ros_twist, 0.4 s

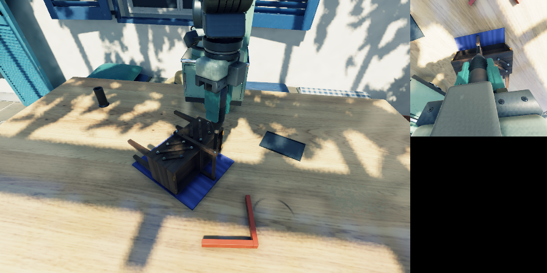R 454 42 259, 0 0 -100, 87 -50 0, 32. Camera 816 61 502, -74 -9 -66, -14 99 1

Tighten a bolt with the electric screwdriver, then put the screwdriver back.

twist: {linear: {x: -0.002, y: 0.000, z: -0.030}, angular: {x: 0.00, y: 0.00, z: 0.00}}
gripper: {position: 0.022}
